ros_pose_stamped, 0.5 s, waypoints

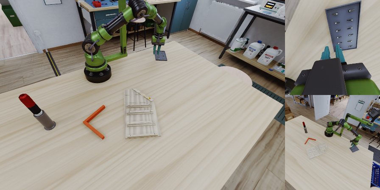R 30 479 50, 0 0 -100, 57 82 0, 22. Camera 703 -203 584, -50 44 -74, 59 80 8
pose: {position: {x: 0.0296, y: 0.4786, z: 0.0502}, orientation: {x: -0.299, y: -0.954, z: 0.000, w: 0.001}}
gripper: {position: 0.0221}

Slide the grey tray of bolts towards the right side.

pose: {position: {x: 0.0300, y: 0.4782, z: 0.0162}, orientation: {x: -0.299, y: -0.954, z: 0.000, w: 0.001}}
gripper: {position: 0.0081}
